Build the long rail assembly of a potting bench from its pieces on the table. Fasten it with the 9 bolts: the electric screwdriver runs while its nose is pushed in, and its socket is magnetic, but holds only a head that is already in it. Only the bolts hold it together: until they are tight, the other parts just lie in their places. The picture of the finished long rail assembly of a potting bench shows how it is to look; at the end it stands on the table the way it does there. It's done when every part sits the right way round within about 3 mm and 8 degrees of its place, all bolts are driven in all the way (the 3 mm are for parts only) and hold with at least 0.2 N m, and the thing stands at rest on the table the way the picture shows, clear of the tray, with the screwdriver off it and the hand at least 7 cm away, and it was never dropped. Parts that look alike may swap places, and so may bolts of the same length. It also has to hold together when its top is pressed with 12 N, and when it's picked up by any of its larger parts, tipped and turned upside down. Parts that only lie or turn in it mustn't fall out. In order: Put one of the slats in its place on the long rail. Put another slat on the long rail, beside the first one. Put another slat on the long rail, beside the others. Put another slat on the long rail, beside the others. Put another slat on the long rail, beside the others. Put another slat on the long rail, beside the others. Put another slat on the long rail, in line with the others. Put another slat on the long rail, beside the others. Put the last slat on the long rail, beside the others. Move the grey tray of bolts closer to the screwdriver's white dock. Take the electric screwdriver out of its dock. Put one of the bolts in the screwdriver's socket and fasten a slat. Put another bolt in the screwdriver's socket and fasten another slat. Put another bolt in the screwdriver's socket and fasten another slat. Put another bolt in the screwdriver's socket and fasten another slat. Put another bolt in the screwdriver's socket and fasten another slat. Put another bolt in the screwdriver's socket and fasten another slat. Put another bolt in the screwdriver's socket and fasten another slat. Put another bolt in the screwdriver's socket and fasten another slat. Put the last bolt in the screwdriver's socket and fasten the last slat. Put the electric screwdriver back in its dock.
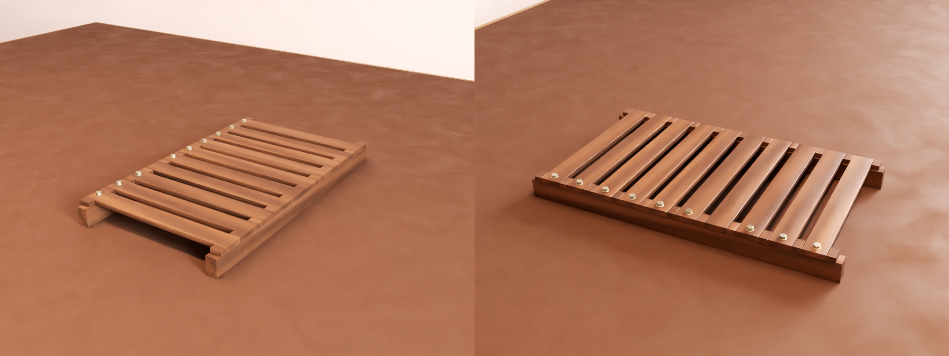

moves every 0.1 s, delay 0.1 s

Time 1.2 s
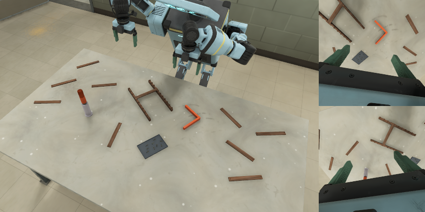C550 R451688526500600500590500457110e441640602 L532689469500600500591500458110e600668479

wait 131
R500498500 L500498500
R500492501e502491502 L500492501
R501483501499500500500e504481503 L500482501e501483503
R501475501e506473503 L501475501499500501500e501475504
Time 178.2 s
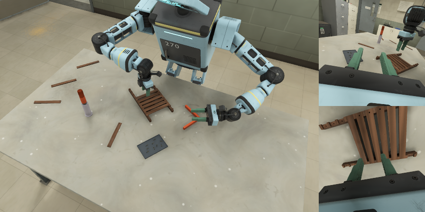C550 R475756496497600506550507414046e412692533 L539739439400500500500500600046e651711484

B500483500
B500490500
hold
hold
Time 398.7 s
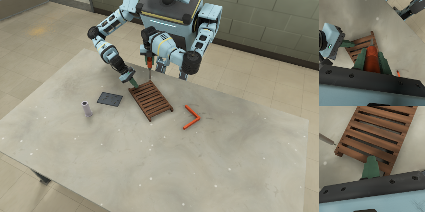C550 R461772522556578473457499410000e388723601 L483733536499600500600501499029e540689484

L503508503
L503510503
L502508503500500499500
L501505501
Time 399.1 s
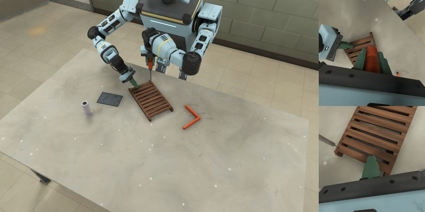C550 R461772522556578473457499410000e388723601 L484737538499600500600501499029e540691485

L500503500
L500502499
hold
hold
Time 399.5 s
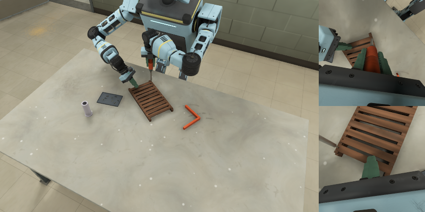C550 R461772522556578473457499410000e388723601 L485738538500600500600500499029e540692485

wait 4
L500502500
L500503500
hold
L500503500
hold
L500503500
hold
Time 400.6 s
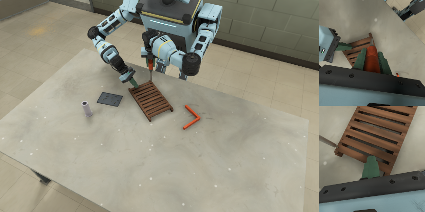C550 R461772522556578473457499410000e388723601 L485739538500600500600500499029e540692485

L500504500
hold
hold
hold
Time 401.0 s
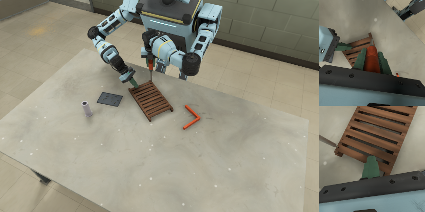C550 R461772522556578473457499410000e388723601 L485739538500600500600500499029e540692485

L499503499
hold
hold
L500504500
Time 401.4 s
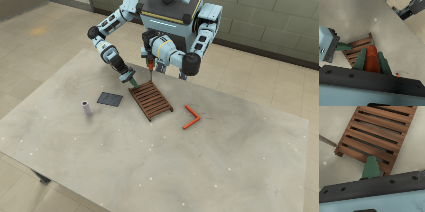C550 R461772522556578473457499410000e388723601 L485739538500600500600500499029e540692485

hold
hold
L499503500
hold
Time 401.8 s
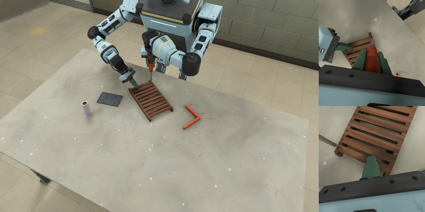C550 R461772522556578473457499410000e388723601 L485739538500600500600500499029e540692485

hold
hold
hold
L500504501
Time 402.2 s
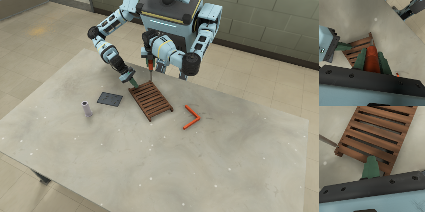C550 R461772522556578473457499410000e388723601 L485739538500600499600500499029e540692485

hold
hold
hold
hold
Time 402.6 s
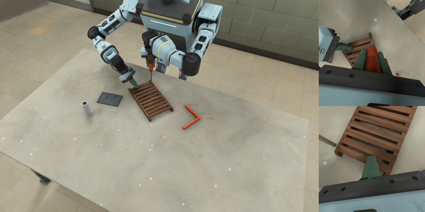C550 R461772522556578473457499410000e388723601 L485739538500600500600500499029e540692485

hold
hold
hold
hold
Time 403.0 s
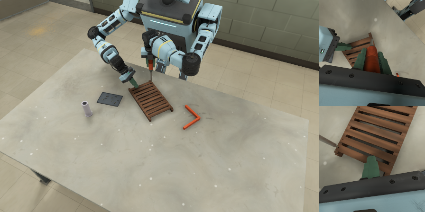C550 R461772522556578473457499410000e388723601 L485739538500600500600500499029e540692485

hold
hold
hold
hold
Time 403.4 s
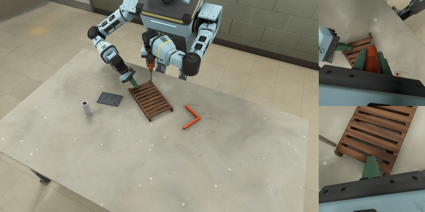C550 R461772522556578473457499410000e388723601 L485739538500600500600500499029e540692485

hold
L499504499
hold
hold
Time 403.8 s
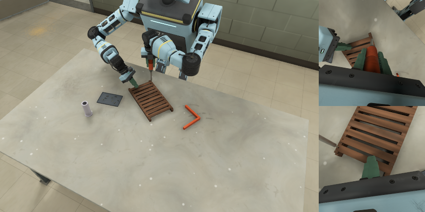C550 R461772522556578473457499410000e388723601 L485739538500600500600500499029e540692485

L500504500
hold
hold
hold
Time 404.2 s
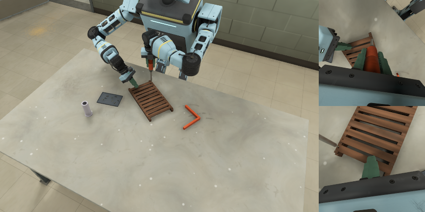C550 R461772522556578473457499410000e388723601 L485739538500600499600500499029e540692485

hold
hold
hold
hold
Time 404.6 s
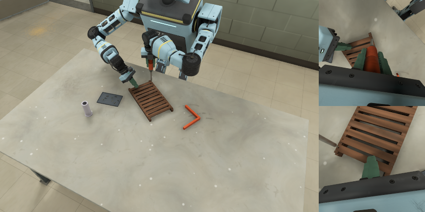C550 R461772522556578473457499410000e388723601 L485739538500600499600500499029e540692485

hold
hold
hold
hold
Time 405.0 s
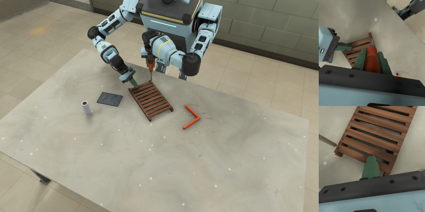C550 R461772522556578473457499410000e388723601 L485739538500600500600500499029e540692485

hold
hold
hold
hold
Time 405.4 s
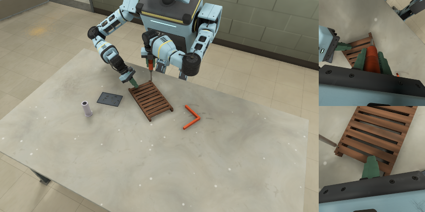C550 R461772522556578473457499410000e388723601 L485739538500600500600500499029e540692485

hold
hold
hold
hold
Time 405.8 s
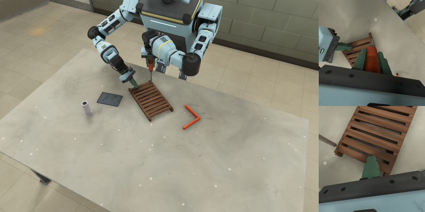C550 R461772522556578473457499410000e388723601 L485739538500600500600500499029e540692485

hold
hold
hold
hold
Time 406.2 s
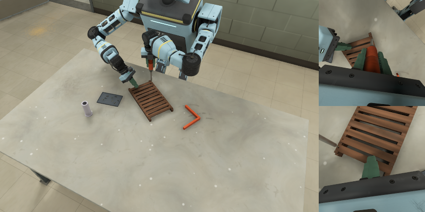C550 R461772522556578473457499410000e388723601 L485739538500600500600500499029e540692485

hold
hold
hold
hold
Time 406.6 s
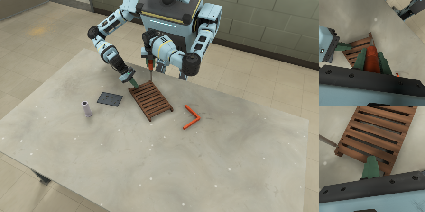C550 R461772522556578473457499410000e388723601 L485739538500600500600500499029e540692485

hold
hold
hold
hold
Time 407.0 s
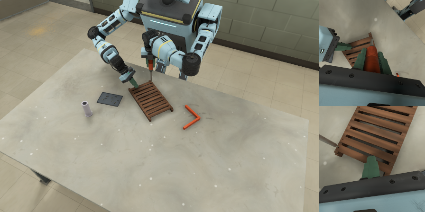C550 R461772522556578473457499410000e388723601 L485739538500600500600500499029e540692485

hold
hold
hold
hold
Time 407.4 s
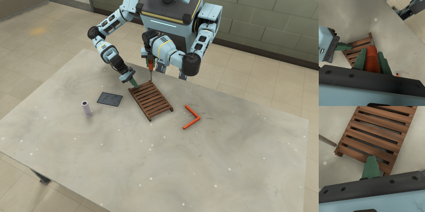C550 R461772522556578473457499410000e388723601 L485739538500600500600500499029e540692485

hold
hold
hold
hold
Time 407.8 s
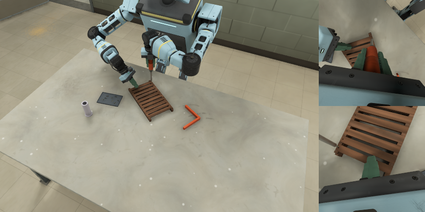C550 R461772522556578473457499410000e388723601 L485739538500600500600500499029e540692485

hold
hold
hold
hold
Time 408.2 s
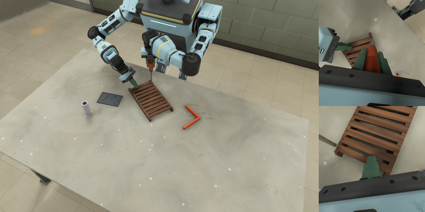C550 R461772522556578473457499410000e388723601 L485739538500600499600500499029e540692485

hold
L499504500
hold
hold
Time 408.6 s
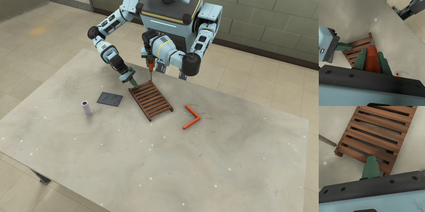C550 R461772522556578473457499410000e388723601 L485740538500600499600500499029e540692485

hold
hold
hold
hold
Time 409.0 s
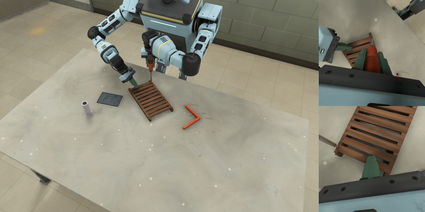C550 R461772522556578473457499410000e388723601 L485740538500600500600500499029e540692485

hold
hold
L500503500501500501500
hold
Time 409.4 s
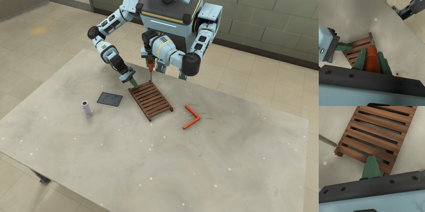C550 R461772522556578473457499410000e388723601 L485739538500600499600500499029e540692485

hold
L499504500
Le501516503
hold
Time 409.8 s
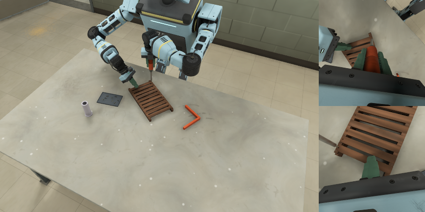C550 R461772522556578473457499410000e388723601 L485739538500600500600500499029e541694485

hold
hold
hold
hold
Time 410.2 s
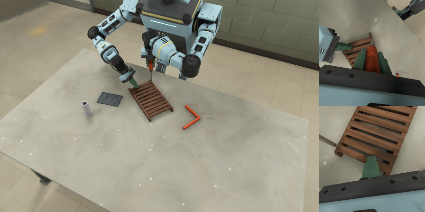C550 R461772522556578473457499410000e388723601 L485739538500600500600500499029e541696486

hold
hold
hold
hold
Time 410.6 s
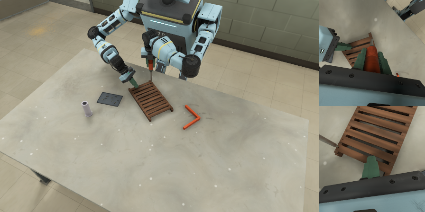C550 R461772522556578473457499410000e388723601 L485739538500600500600500499029e540696486

hold
hold
hold
hold
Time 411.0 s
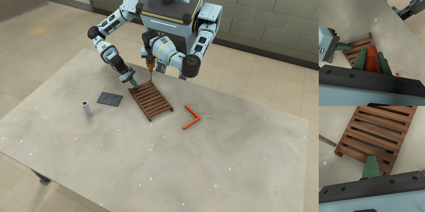C550 R461772522556578473457499410000e388723601 L485739538500600500600500499029e540696486

hold
hold
hold
hold
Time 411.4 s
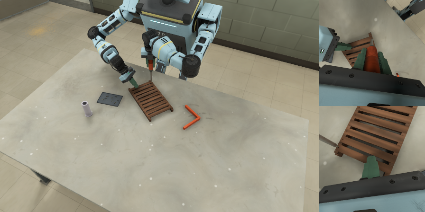C550 R461772522556578473457499410000e388723601 L485739538500600500600500499029e540696486

hold
hold
hold
hold
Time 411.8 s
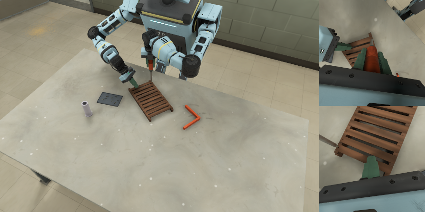C550 R461772522556578473457499410000e388723601 L485739538500600500600500499029e541696486

hold
hold
hold
hold
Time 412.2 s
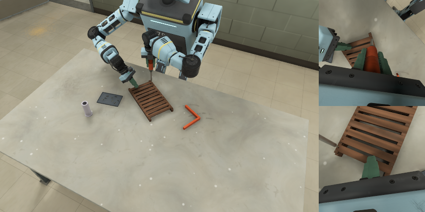C550 R461772522556578473457499410000e388723601 L485739538500600500600500499029e540696486

hold
hold
hold
hold
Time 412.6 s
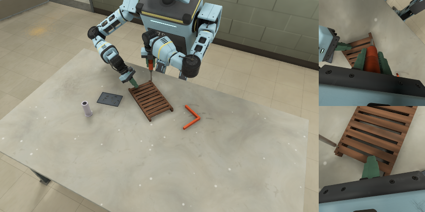C550 R461772522556578473457499410000e388723601 L485739538500600500600500499029e541696486

hold
hold
hold
hold
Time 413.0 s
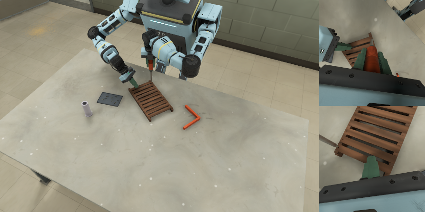C550 R461772522556578473457499410000e388723601 L485739538500600500600500499029e540696486

hold
hold
hold
hold
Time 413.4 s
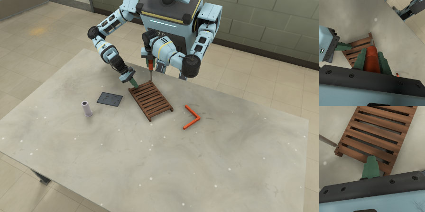C550 R461772522556578473457499410000e388723601 L485739538500600500600500499029e540696486

hold
hold
hold
hold
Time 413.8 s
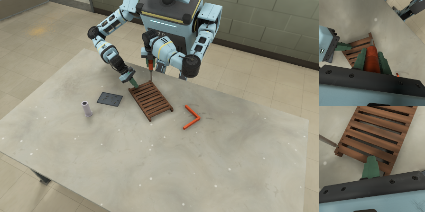C550 R461772522556578473457499410000e388723601 L485739538500600500600500499029e541696486

hold
hold
hold
hold
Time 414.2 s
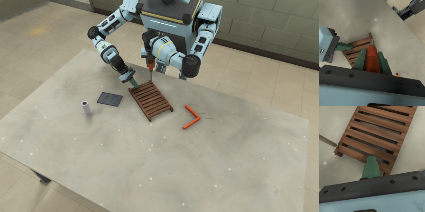C550 R461772522556578473457499410000e388723601 L485739538500600500600500499029e541696486

hold
hold
hold
hold
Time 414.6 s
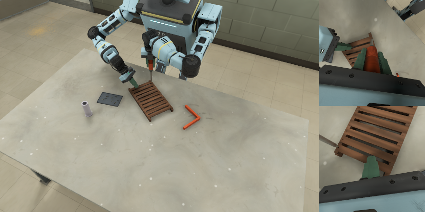C550 R461772522556578473457499410000e388723601 L485739538500600500600500499029e540696486

hold
hold
hold
hold
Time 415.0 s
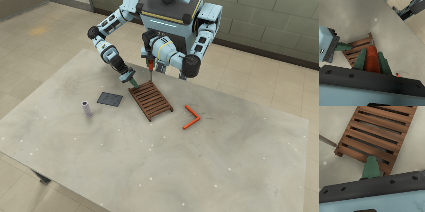C550 R461772522556578473457499410000e388723601 L485739538500600500600500499029e540696486

hold
hold
hold
hold
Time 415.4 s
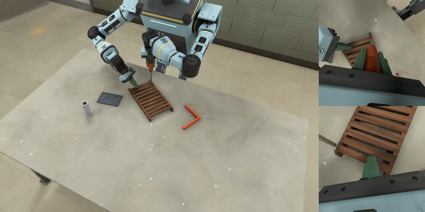C550 R461772522556578473457499410000e388723601 L485739538500600500600500499029e541696486

hold
hold
hold
hold
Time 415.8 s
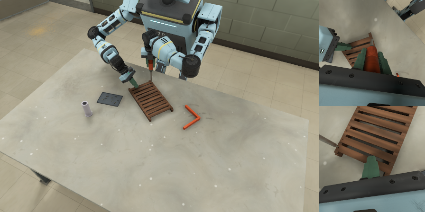C550 R461772522556578473457499410000e388723601 L485739538500600500600500499029e541696486

L499502500
L499500500
L499498500
L498498501
